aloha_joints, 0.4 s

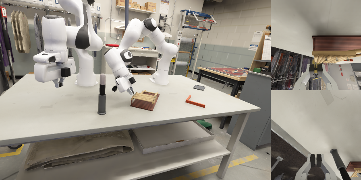R joints -30 12 14 129 -4 39 -66, 577 -506 171, 0 1 -100, -80 60 1, 3. L joints 86 52 -38 92 -5 55 113, 510 -122 91, 36 46 -81, -79 61 0, 6. Camera 1292 -425 406, -87 36 -33, 35 93 10
[1.496, 0.908, -0.664, 1.611, -0.095, 0.963, 1.964, 0.08, -0.516, 0.216, 0.240, 2.253, -0.075, 0.684, -1.154, 0.03]

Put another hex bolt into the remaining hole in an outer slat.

[1.536, 0.946, -0.713, 1.615, -0.030, 0.947, 1.932, 0.04, -0.514, 0.216, 0.238, 2.253, -0.081, 0.684, -1.150, 0.08]
